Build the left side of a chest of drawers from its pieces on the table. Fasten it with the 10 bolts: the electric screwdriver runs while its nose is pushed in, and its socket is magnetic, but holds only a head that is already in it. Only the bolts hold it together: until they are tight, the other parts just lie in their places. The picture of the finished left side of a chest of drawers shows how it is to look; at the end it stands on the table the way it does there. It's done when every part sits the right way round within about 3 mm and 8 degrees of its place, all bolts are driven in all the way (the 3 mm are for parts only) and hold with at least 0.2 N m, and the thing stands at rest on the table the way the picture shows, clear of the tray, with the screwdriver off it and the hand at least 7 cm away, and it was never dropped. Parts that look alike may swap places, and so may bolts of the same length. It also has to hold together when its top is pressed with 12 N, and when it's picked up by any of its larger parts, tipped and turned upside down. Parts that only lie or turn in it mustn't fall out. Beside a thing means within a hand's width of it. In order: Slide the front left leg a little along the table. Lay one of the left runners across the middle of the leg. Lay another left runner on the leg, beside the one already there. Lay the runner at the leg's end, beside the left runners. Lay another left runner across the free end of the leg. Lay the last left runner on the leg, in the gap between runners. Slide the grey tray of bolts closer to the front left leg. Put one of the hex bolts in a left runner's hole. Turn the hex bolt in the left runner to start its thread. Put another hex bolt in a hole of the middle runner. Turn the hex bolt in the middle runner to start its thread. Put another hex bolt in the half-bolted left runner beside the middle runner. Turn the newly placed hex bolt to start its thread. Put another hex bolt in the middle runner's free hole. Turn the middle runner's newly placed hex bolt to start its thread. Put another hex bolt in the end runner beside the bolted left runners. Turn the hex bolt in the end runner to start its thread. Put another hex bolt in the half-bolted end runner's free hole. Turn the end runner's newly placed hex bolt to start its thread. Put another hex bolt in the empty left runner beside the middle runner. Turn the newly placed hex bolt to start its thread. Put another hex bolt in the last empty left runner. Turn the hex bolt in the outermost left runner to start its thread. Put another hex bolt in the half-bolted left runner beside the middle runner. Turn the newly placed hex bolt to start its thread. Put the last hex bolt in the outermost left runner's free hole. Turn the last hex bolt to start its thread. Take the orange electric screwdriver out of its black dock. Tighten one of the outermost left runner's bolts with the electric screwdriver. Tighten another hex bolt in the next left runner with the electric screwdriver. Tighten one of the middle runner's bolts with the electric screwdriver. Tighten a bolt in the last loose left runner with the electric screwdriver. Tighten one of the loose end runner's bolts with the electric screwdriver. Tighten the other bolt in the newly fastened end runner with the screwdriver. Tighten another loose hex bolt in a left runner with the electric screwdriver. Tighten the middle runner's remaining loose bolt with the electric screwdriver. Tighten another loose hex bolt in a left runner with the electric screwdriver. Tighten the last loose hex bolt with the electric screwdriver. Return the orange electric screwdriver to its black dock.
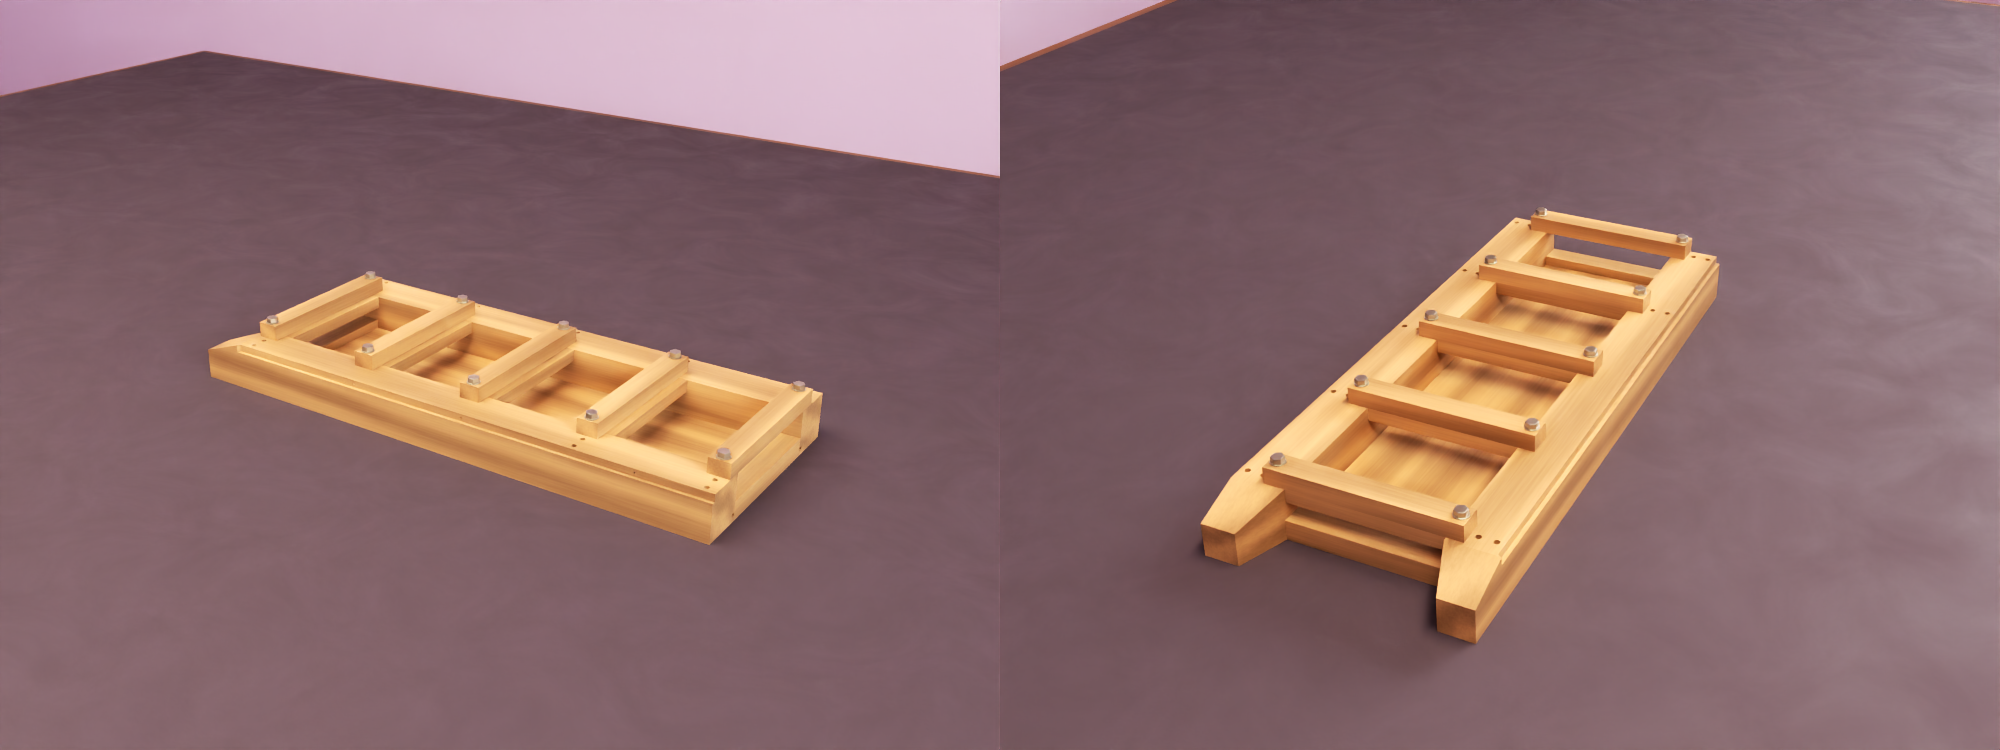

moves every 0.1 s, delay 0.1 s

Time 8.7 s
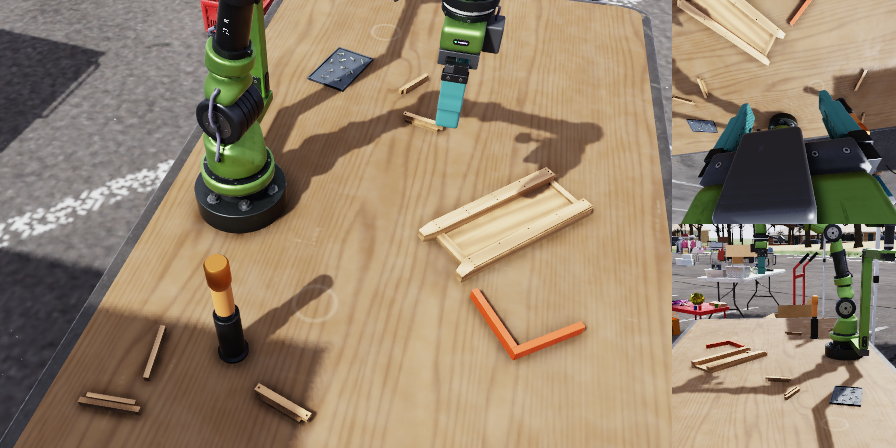C548 R544631429500600500475500403094e475590461

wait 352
R501500501500499500460
R504505504500497500460
R507512508500495500460
R511523512500492500500
R515533515500489500460
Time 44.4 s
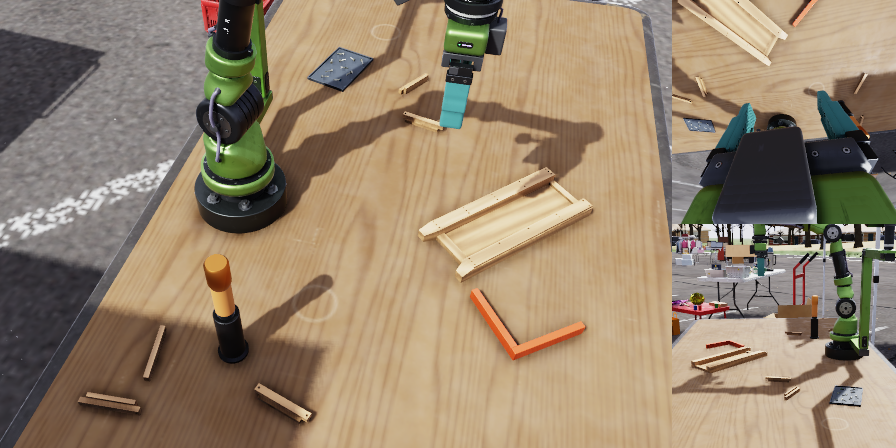C548 R546635431500600500481500402076e476590462

R517540517500488500473
R518543518500488499500
R517545519500487499500
R515545519500487500500
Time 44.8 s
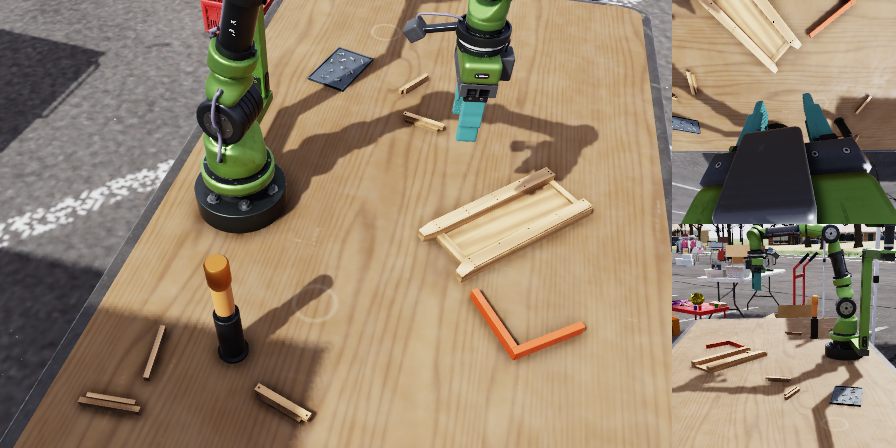C548 R554653439500600500499500400041e480591461

R515543518500487500500
R516542518500487499500
R516543518500487499500
R515544518500486500500
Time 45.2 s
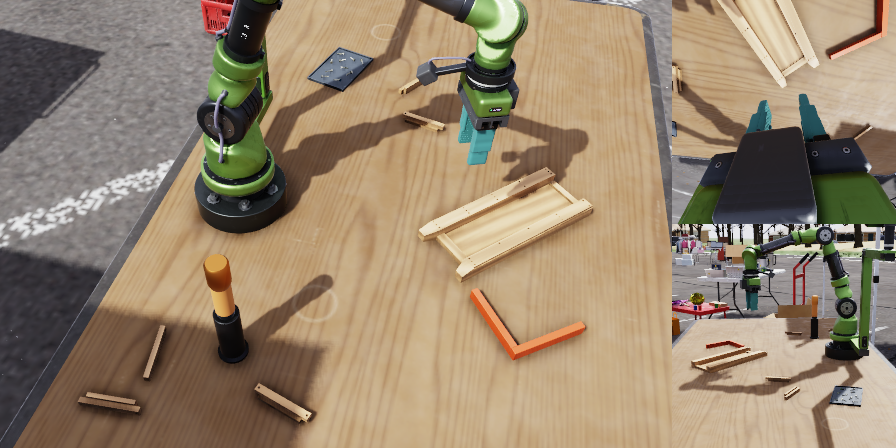C548 R561672446500600500519500402041e489593460

R516545517500486500500
R516545518500487499500
R516544518500488499500
R516541517500488499500
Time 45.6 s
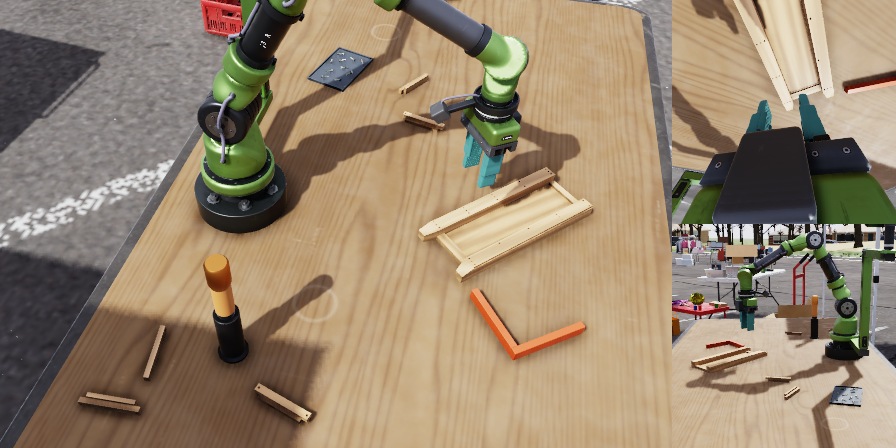C548 R568692454500600500539500408041e501599459

R513535515500490500500
R509528511500493500500
R506519506501496499500
R503511503500498499500
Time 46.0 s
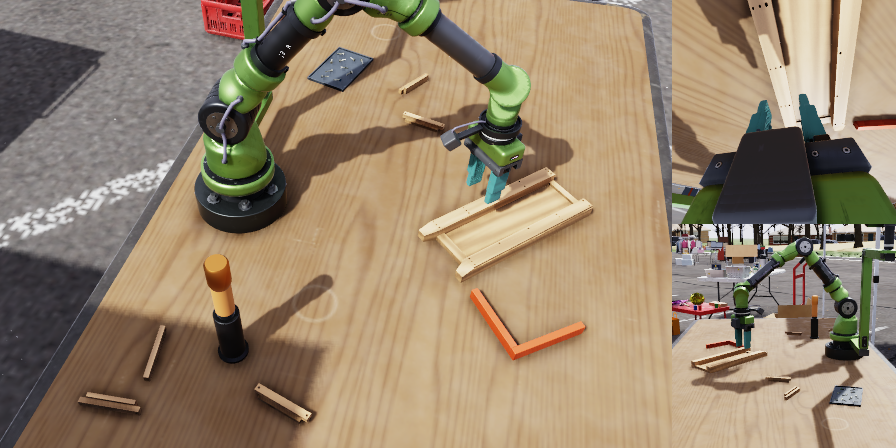C548 R573707460500600500551500414041e509605459

R501505501500499500500
hold
hold
hold
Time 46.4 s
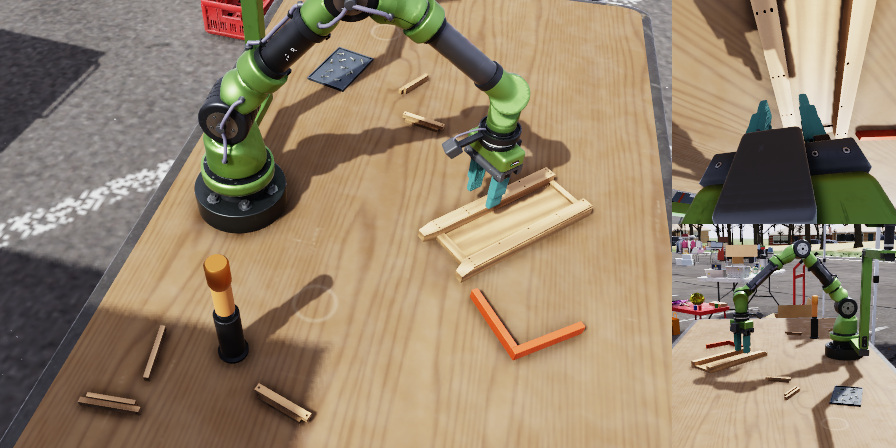C548 R574708460500600500552500414041e510606459

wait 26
R500502500
R500504500
R501507500
R501510501
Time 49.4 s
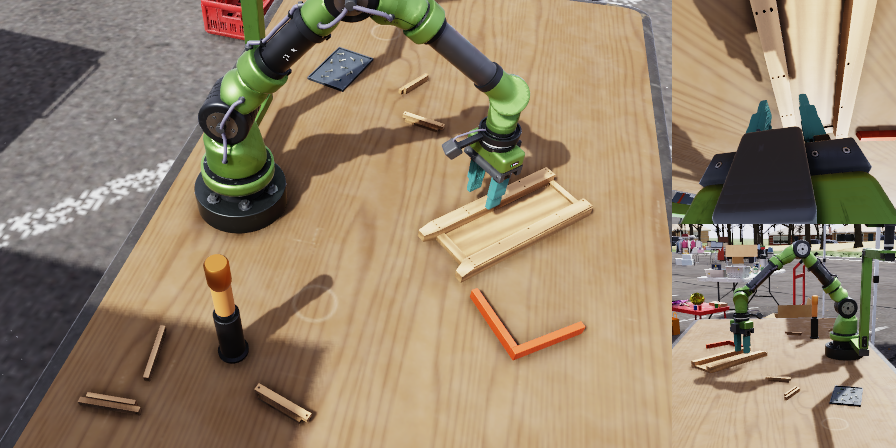C548 R574710460500600500552500414041e511606459

R501511501
R501512501
R501510500
R500508500500500500470
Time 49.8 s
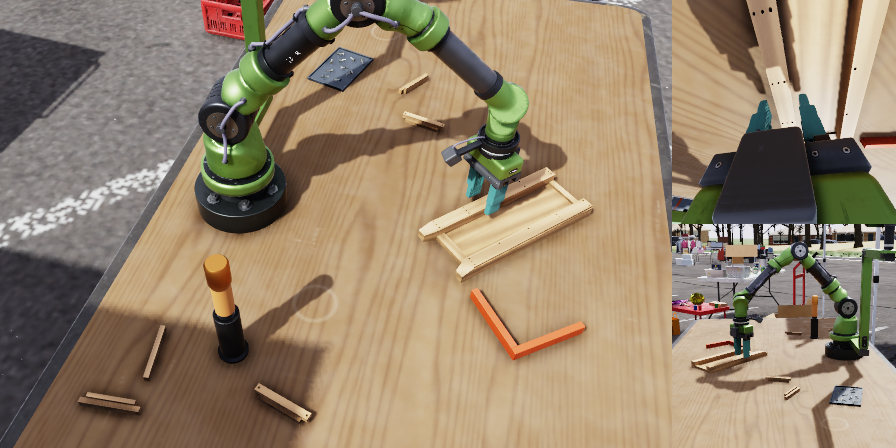C548 R574715461500600500552500414041e513609459

R500504500
hold
hold
R500500500
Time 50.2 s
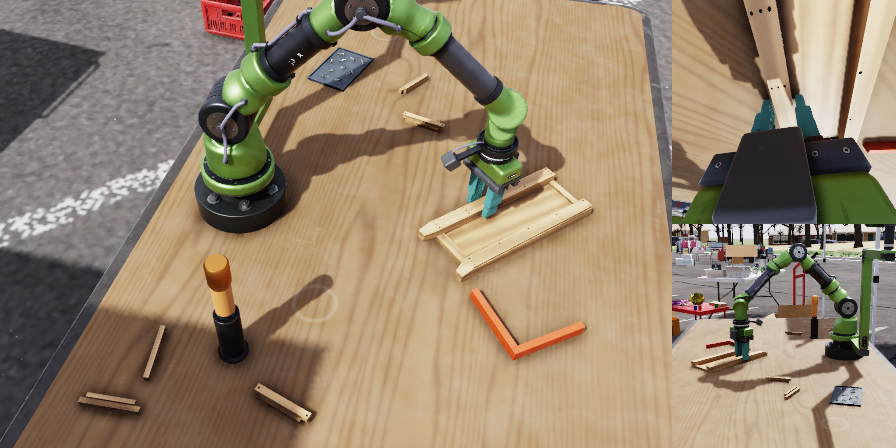C548 R574716461500600500552500414024e514609458

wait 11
R499500500
R497500499
R493500497
R489500495
